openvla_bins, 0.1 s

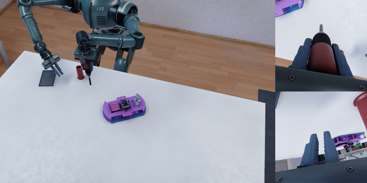R -498 -113 1848, 56 81 20, 69 -59 42, 12. L -280 -132 1610, 0 66 75, -98 -16 15, 35. Base. Camera 1378, 0 -67 -74

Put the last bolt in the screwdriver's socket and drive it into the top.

121 125 133 138 123 138 27 137 132 124 128 130 131 0 128 128 128
